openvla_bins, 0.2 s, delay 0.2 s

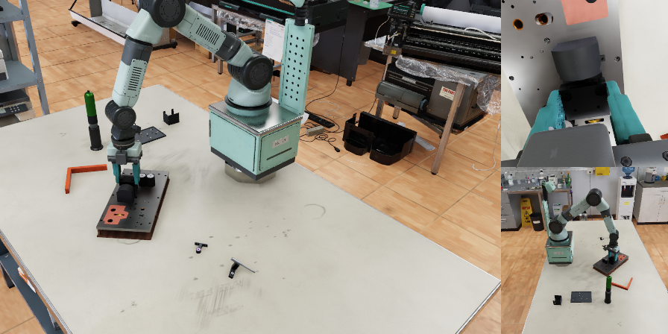R -387 36 1459, -4 85 53, -100 -5 1, 48. Camera 933, 5 -84 -54

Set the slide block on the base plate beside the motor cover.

128 129 128 128 128 128 100
